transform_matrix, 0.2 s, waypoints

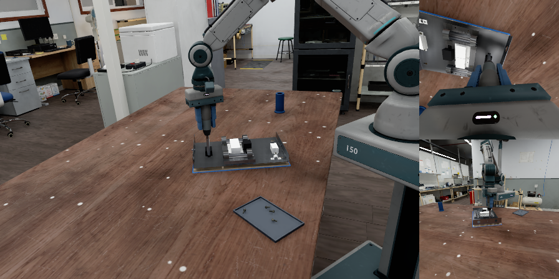R 394 -442 132, 0 -1 -100, 97 -22 0, 34. Base. Camera 864 394 497, -45 -80 -40, -85 52 -7
matrix: 0.223 0.975 0.001 0.394 0.975 -0.223 -0.006 -0.442 -0.006 0.002 -1.000 0.132; gripper: 0.034
base: 0.000 0.000 0.000

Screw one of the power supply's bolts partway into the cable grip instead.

matrix: 0.223 0.975 -0.002 0.393 0.975 -0.223 -0.003 -0.441 -0.004 -0.001 -1.000 0.135; gripper: 0.000
